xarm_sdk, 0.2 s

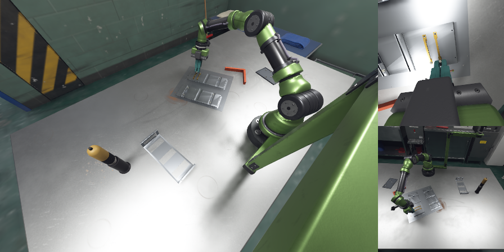R 550 -78 28, -7 19 -98, 90 44 2, 6. Camera 31 455 531, 39 -35 -85, -66 -75 0
arm.set_servo_cartesian([549.6, -77.9, 27.6, 178.8, -11.9, 116.4])
arm.set_gripper_position(55)

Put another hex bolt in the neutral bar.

arm.set_servo_cartesian([550.3, -78.6, 25.5, 178.8, -11.9, 116.4])
arm.set_gripper_position(30)
